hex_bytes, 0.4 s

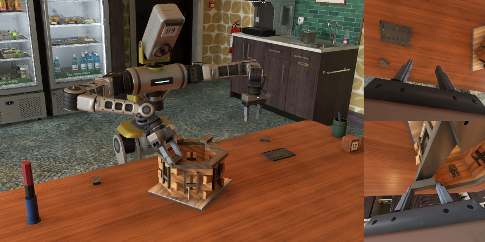R -20 641 1355, 52 80 -31, 51 0 86, 55. L 341 613 1741, 0 100 0, -88 0 -48, 59. Base. Camera 827, 0 34 94, 100 -1 0

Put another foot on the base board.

7F68037FC8137FE7F25968267D182B82182F7C7766800800800
